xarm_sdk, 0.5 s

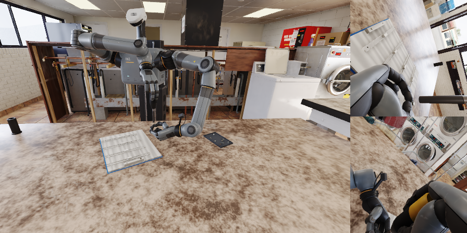R 413 221 1023, 3 3 -100, 82 57 4, 27, tips 17 27 123, 26 70 124, 6 70 124, -14 42 56. L 409 218 858, -55 -83 9, -69 51 51, 0, tips 17 -39 107, 24 -51 109, 6 -44 70, -13 -41 62. Base. Camera 1150 526 1245, -90 -23 -38, -26 97 2
right.set_servo_cartesian([412.7, 221.4, 1023.2, 177.6, -0.4, 124.8])
right.set_gripper_position(236)
right.move_thumb(16.6, 27.2, 122.9)
right.move_index(25.7, 70.3, 124.4)
right.move_middle(5.6, 70.3, 123.9)
right.move_ring(-13.5, 42.4, 56.4)
left.set_servo_cartesian([409.4, 218.2, 858.3, 79.8, -58.7, -24.6])
left.set_gripper_position(0)
left.move_thumb(17.2, -39.0, 107.0)
left.move_index(24.2, -50.7, 109.1)
left.move_middle(5.6, -43.8, 70.0)
left.move_ring(-13.3, -41.4, 62.0)
base.move(0.0, 0.0, 0.0)

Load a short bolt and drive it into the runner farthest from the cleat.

right.set_servo_cartesian([412.4, 221.3, 1024.4, 177.6, -0.4, 124.8])
right.set_gripper_position(100)
right.move_thumb(21.1, 60.2, 108.9)
right.move_index(25.6, 54.0, 119.6)
right.move_middle(4.6, 53.0, 116.5)
right.move_ring(-13.4, 42.5, 56.3)
left.set_servo_cartesian([409.2, 218.1, 858.4, 79.8, -58.7, -24.6])
left.move_thumb(18.1, -40.8, 106.2)
left.move_index(24.3, -47.7, 107.1)
left.move_middle(5.6, -43.8, 69.9)
left.move_ring(-13.2, -41.4, 61.9)
